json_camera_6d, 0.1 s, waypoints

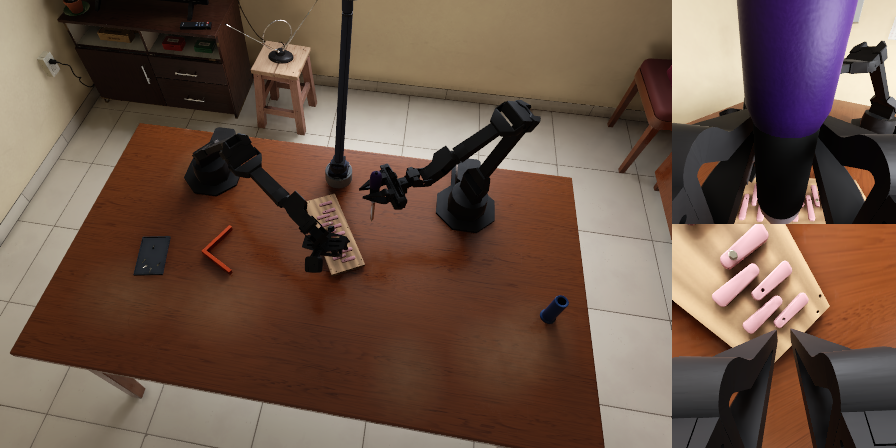R 7 102 1531, 43 49 76, 87 0 -50, 11. L 85 -92 1416, -95 26 -17, -31 -79 53, 29. Camera 1395, -1 -55 -83
{"right": {"position": [0.007, 0.102, 1.531], "rotation": [0.244, -0.872, 0.424, 0.868, 0.001, -0.497], "gripper": 0.011}, "left": {"position": [0.085, -0.092, 1.416], "rotation": [-0.002, -0.557, -0.830, -0.313, -0.788, 0.530], "gripper": 0.029}}

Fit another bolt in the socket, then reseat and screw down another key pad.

{"right": {"position": [0.012, 0.097, 1.535], "rotation": [-0.035, -0.767, 0.641, 0.911, -0.288, -0.294], "gripper": 0.015}, "left": {"position": [0.120, -0.118, 1.428], "rotation": [-0.003, -0.554, -0.832, -0.342, -0.782, 0.522], "gripper": 0.020}}
